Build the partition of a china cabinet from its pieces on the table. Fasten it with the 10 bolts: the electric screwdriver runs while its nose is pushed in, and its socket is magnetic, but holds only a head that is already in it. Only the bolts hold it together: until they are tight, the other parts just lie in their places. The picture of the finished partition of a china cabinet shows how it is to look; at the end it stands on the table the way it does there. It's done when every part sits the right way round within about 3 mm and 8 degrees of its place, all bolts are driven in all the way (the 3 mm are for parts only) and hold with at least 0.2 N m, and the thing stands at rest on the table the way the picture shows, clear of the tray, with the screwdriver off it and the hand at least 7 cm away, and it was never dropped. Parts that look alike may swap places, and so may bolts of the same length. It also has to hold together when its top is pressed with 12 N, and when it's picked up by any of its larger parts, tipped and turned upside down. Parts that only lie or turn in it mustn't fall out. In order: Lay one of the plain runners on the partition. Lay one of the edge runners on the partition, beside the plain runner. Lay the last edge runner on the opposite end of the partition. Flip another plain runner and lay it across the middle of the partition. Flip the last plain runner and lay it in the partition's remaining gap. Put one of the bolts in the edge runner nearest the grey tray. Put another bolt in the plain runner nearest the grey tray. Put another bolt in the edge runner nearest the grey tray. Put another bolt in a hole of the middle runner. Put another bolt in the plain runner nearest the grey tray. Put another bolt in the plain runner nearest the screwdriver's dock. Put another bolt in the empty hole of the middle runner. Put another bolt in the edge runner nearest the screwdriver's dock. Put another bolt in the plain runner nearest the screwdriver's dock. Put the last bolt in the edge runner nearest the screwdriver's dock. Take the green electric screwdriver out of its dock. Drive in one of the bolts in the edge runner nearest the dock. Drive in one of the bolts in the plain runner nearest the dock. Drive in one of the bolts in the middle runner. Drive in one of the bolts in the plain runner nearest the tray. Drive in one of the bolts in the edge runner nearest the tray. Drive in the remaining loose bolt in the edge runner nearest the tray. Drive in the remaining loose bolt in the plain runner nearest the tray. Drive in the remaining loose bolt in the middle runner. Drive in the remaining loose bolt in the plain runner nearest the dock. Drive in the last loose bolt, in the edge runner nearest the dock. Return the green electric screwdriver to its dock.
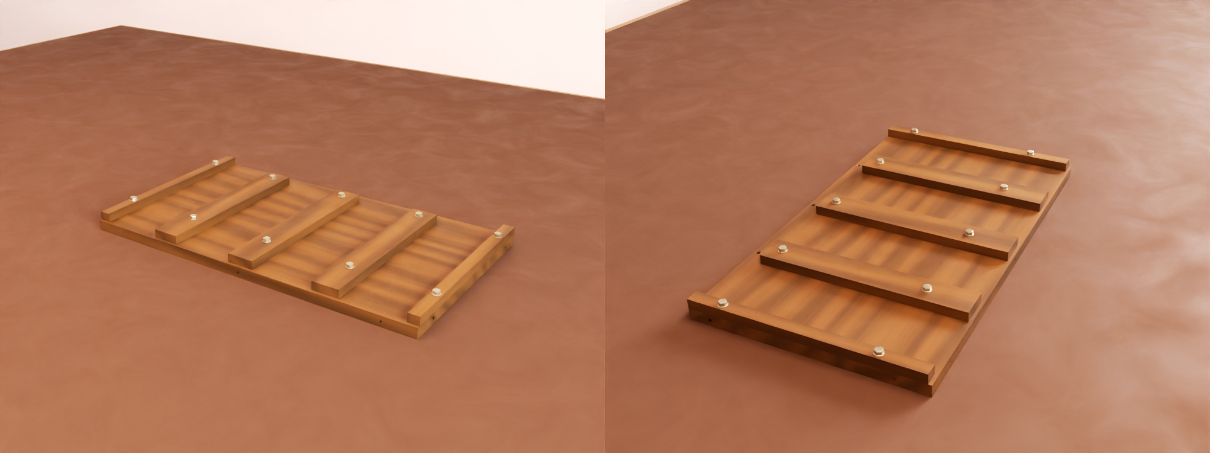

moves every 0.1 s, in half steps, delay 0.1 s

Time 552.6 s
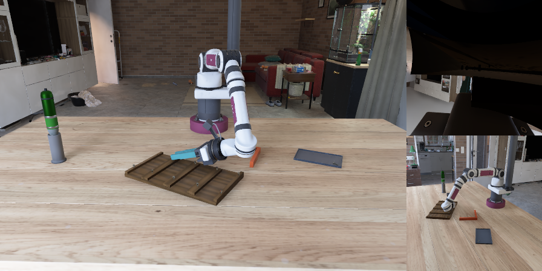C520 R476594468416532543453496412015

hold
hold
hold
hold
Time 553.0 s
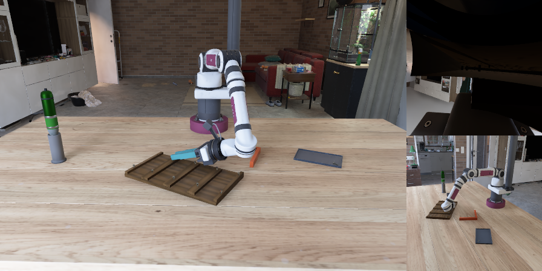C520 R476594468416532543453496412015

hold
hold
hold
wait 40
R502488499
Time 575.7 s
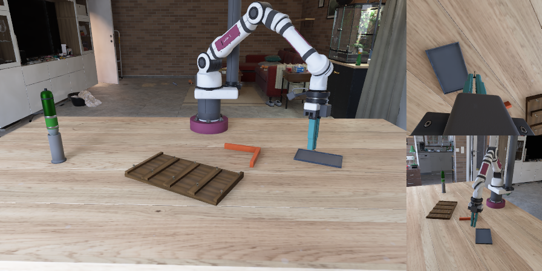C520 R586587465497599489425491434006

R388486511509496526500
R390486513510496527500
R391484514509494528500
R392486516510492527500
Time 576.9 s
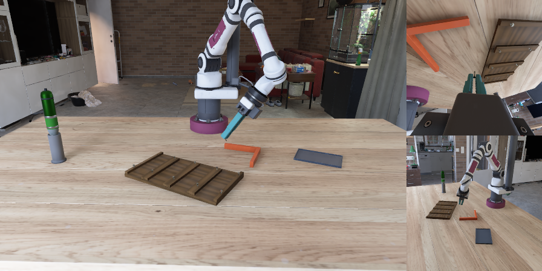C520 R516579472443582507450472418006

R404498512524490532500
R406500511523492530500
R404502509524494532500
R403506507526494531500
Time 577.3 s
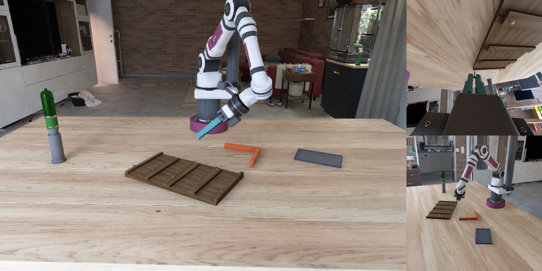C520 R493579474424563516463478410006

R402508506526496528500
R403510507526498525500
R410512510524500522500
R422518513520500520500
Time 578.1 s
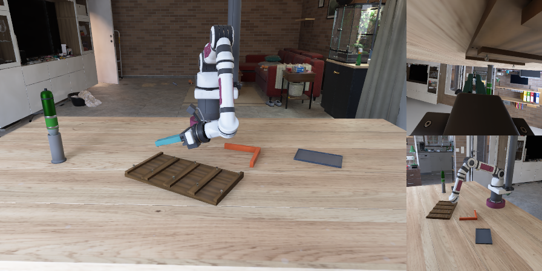C520 R461586477410533530467496406006

R498522501
R500512500
R500506500
hold
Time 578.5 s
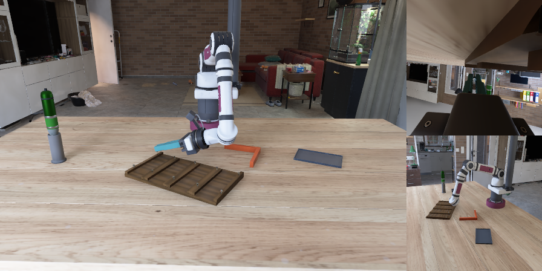C520 R460591478410531530467496406006

hold
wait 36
R500502500
R500506497
R500508497
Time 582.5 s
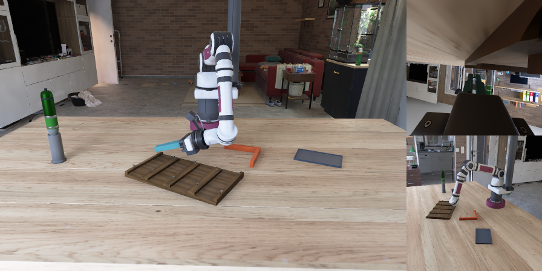C520 R460591478410531530467496406006

R500508500
R498506501
R500506500
R500504500
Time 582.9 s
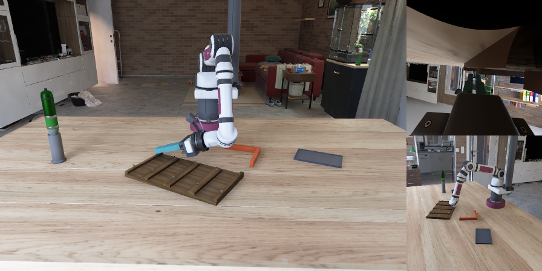C520 R460592477410531530467496406006

hold
hold
hold
hold
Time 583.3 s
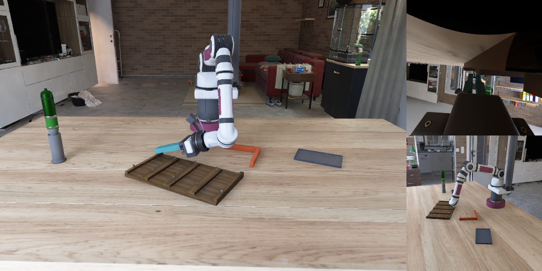C520 R460593477410531530467496406006

hold
hold
hold
hold
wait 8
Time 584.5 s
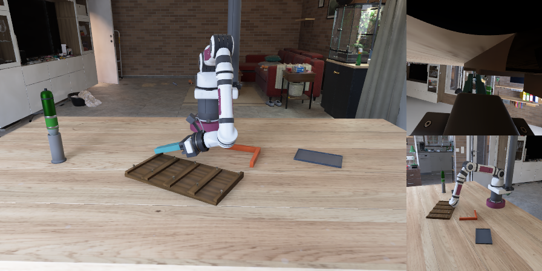C520 R460593477410531530467496406006

hold
R500502503
R500502503500500500500
R500502503
hold
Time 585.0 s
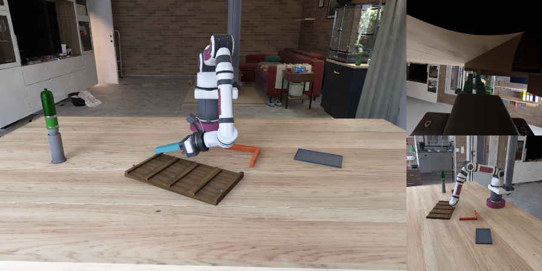C520 R460593478410530530467496406006

R500504500
hold
hold
hold
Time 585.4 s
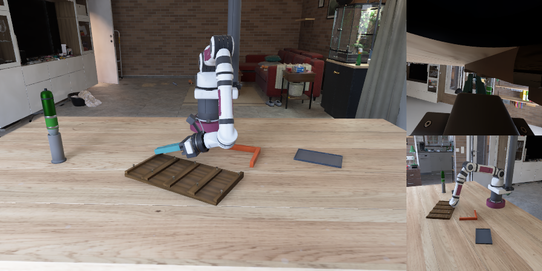C520 R460593478410530530467496406006

hold
hold
hold
hold
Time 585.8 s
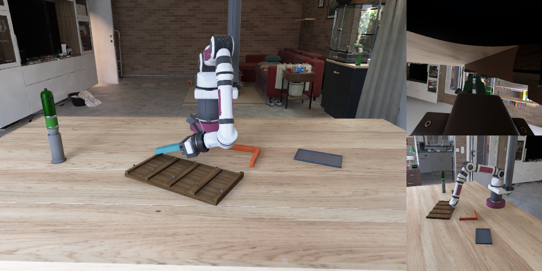C520 R460593478410531530467496406006

hold
hold
hold
hold
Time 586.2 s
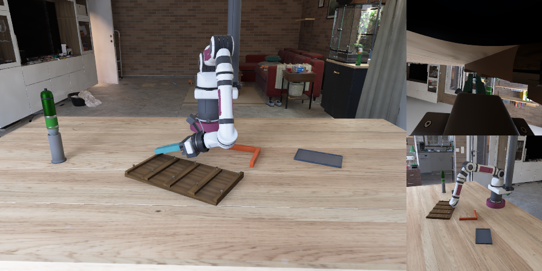C520 R460593478410531530467496406006

hold
hold
hold
hold
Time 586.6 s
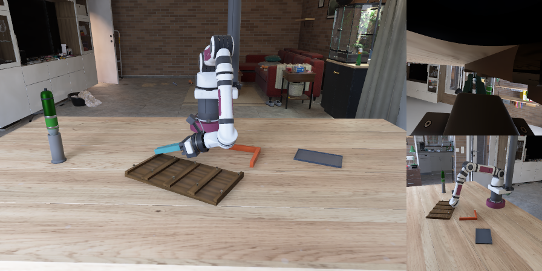C520 R460593478410531530467496406006

hold
hold
hold
R500502500
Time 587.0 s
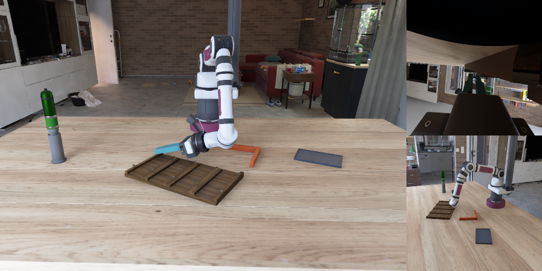C520 R460593478410531530467496406006

R500504500
R500504500
hold
R500500500500500500509
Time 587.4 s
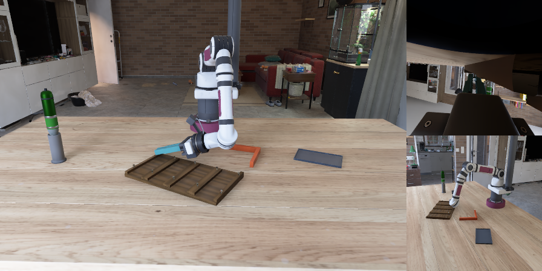C520 R460594478410531530467496406006

R500500500
hold
hold
hold
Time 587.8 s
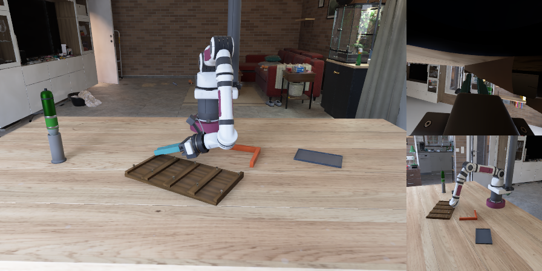C520 R460594478410531530467496406015

hold
hold
hold
hold
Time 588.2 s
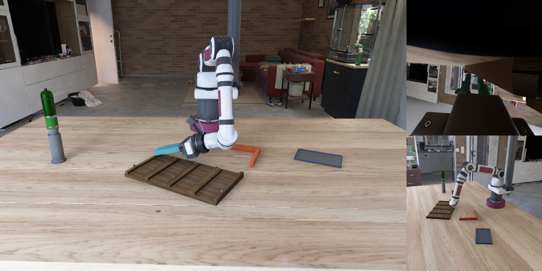C520 R460594478410531530467496406015

hold
hold
hold
hold
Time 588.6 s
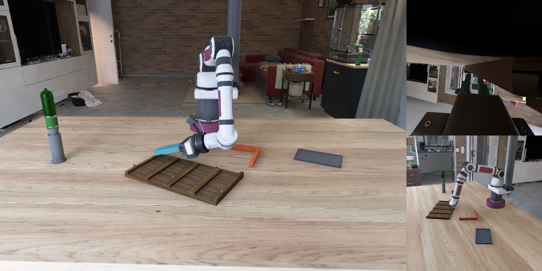C520 R460594478410531530467496406015

hold
hold
hold
hold
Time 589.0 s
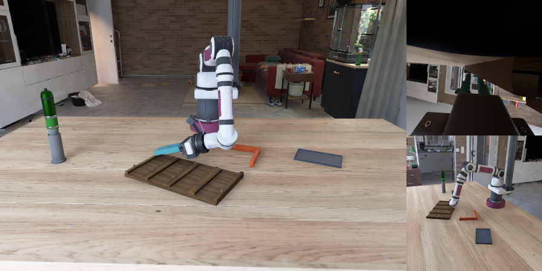C520 R460594478410531530467496406015

hold
hold
hold
hold
